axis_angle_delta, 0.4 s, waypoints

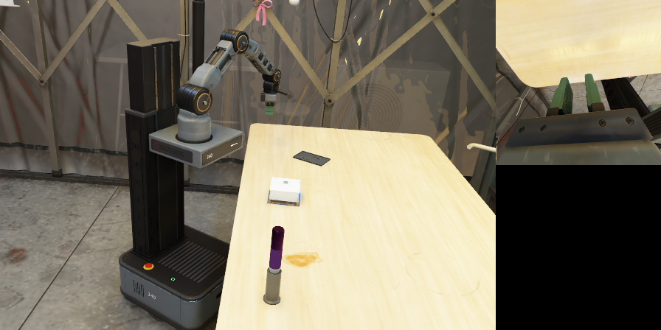R 119 512 894, 1 1 -100, 54 -84 0, 24. Base. Camera 1255 -1430 1613, -49 77 -41, 83 56 5

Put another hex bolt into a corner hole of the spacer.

position: 14.0 -4.6 -4.5; rotation: 0.01 0.08 1.00 2.8; gripper: 2.8
base: 0.0 0.0 0.0
